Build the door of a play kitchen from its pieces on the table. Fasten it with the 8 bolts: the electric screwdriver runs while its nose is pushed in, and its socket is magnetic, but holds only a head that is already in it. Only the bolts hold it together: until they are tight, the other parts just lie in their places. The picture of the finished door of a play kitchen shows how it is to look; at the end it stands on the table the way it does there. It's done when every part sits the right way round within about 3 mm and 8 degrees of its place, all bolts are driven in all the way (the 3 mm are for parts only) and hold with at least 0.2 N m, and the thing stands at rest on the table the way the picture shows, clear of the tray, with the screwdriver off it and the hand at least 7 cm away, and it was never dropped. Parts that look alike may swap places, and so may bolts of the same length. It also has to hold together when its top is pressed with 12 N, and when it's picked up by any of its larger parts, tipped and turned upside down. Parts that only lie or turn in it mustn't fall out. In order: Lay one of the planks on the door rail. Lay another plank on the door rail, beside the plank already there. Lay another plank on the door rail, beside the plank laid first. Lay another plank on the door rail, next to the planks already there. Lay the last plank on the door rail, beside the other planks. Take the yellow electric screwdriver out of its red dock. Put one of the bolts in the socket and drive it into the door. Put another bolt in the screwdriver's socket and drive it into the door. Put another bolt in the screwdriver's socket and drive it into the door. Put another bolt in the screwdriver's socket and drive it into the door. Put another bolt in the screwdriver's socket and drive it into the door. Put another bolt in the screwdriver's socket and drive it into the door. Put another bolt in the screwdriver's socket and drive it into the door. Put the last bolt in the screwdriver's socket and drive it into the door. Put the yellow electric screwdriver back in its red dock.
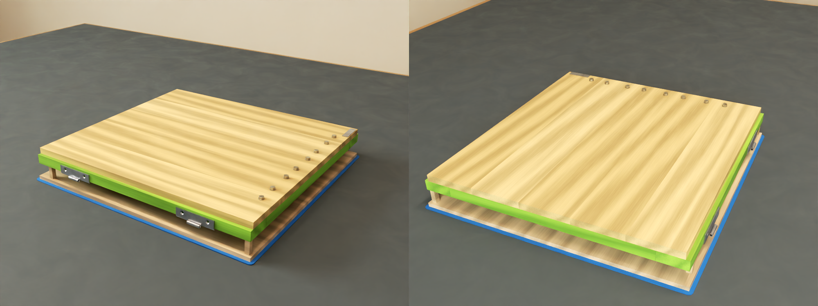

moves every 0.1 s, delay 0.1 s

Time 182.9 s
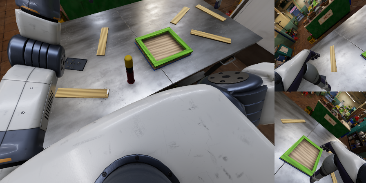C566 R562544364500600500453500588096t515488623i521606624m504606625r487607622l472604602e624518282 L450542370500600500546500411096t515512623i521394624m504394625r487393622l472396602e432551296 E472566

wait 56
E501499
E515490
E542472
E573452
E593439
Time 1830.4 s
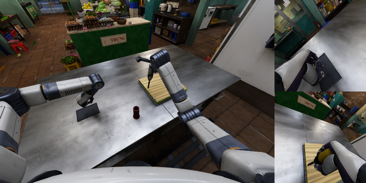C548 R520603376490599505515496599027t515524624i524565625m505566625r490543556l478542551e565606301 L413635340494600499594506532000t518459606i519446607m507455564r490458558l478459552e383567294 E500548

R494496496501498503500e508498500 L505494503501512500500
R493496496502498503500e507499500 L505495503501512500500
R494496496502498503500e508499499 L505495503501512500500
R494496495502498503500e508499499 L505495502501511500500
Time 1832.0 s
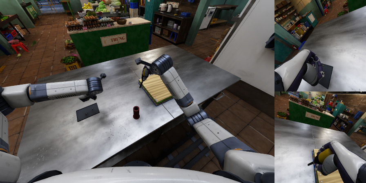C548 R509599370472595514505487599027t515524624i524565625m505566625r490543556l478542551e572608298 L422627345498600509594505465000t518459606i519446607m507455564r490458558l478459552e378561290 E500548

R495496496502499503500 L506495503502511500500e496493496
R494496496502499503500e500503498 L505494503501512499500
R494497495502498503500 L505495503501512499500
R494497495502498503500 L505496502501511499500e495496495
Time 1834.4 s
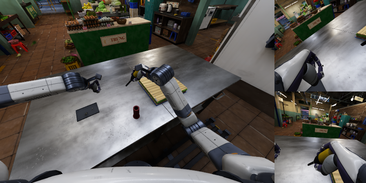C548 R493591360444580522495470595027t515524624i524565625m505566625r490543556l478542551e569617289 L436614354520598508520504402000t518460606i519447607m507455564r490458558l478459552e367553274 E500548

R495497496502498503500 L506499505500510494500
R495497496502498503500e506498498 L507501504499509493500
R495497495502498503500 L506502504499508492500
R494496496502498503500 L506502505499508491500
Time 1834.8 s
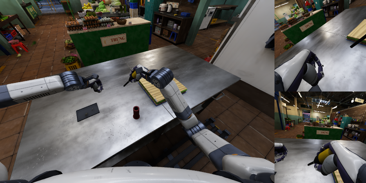C548 R490591358440577523493467594027t515524624i524565625m505566625r490543556l478542551e571618288 L440615356530595504507502400000t518460606i519447607m507455564r490458558l478459552e367554273 E500548

R493496496501498503500e502500499 L506502505499508491500
R493496496502498503500e505499500 L506503504499507490500
R495496496502498503500 L506503504499506490500
R495497496502498503500 L506504504498506490500
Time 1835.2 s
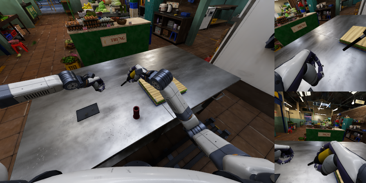C548 R488589357436574523492464593027t515524624i524565625m505566625r490543556l478542551e572618287 L443616357543590498497500400000t518460606i519447607m507455564r490458558l478459552e367555273 E500548

R494497497502498504500 L506504505498506490500
R492498497502498504500 L506504505498506490500
R492499497502498503500 L506504505499506490500
R491500496502498503500 L506504505499506490500
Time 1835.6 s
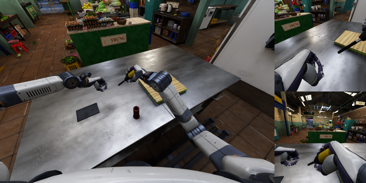C548 R484589356432570523491461592027t515524624i524565625m505566625r490543556l478542551e571620286 L446618359555583492488498401000t518460606i519447607m507455564r490458558l478459552e368557275 E500548

R491501497 L506504506499506490500
R490503498501499502500 L507504506498506490500
R491504500501499502500e501500499 L507504505498506490500
R492505501e505498502 L507503505498506490500
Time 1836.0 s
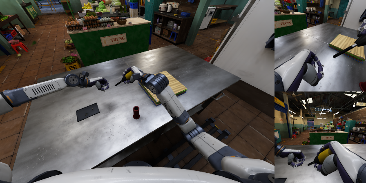C548 R480590355429567523491460591027t515524624i524565625m505566625r490543556l478542551e569621284 L449619361566574484479498402000t518460606i519447607m507455564r490458558l478459552e370564277 E500548

R494505502e506496504 L507503505499506490500
R495506502 L507504505499506490500
R495505501 L506504504499506490500
R495504500 L506504504499505491500
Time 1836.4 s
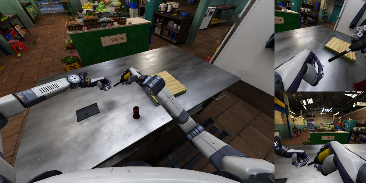C548 R478593356429567523491459591027t515524624i524565625m505566625r490543556l478542551e570621285 L452620363574563477470500405000t518460606i519447607m507455564r490458558l478459552e373572280 E500548

R495503500e500500501 L505503503499504493500
R497502501 L503502502499503495500
R498501501
R498501500 L501500500
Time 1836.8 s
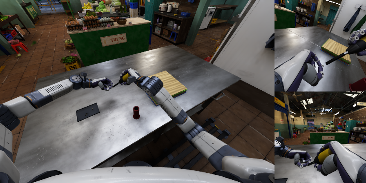C548 R476594356429567523491459591027t515524624i524565625m505566625r490543556l478542551e570620285 L453621364577557473466501406000t518460606i519447607m507455564r490458558l478459552e376576282 E500548

L500499499
Li501503498
hold
Lt499497498
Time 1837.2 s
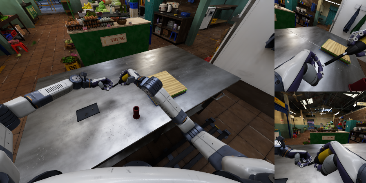C548 R476594356429567523491459591027t515524624i524565625m505566625r490543556l478542551e569621285 L454620364577557473466501406000t518460606i519447607m507455564r490458558l478459552e375576282 E500548

L500500500
hold
hold
hold
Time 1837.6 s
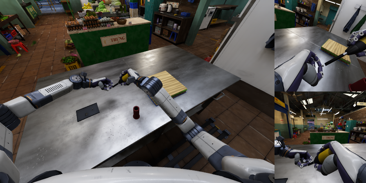C548 R476594356429567523491459591027t515524624i524565625m505566625r490543556l478542551e569621285 L454620364577557473466501406000t517460605i520447607m507455564r490458558l478459552e375576282 E500548

Lt501497499
hold
hold
hold
hold
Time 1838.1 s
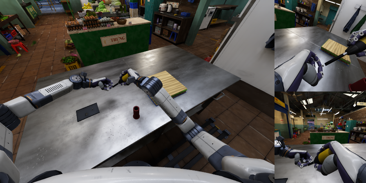C548 R476594356429567523491459591027t515524624i524565625m505566625r490543556l478542551e569621285 L454620364577557473466501406000t518460606i520447607m507455564r490458558l478459552e375576282 E500548

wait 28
Rt502529490
hold
Rm501487495
Rt503529490
hold
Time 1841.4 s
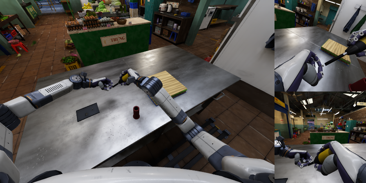C548 R476594356429567523491459591027t515524624i524565625m506567625r490543556l478542551e569621285 L454620364577557473466501406000t518460606i520447607m507455564r490458558l478459552e375576282 E500548

Rm499488495
hold
hold
Rm500487495
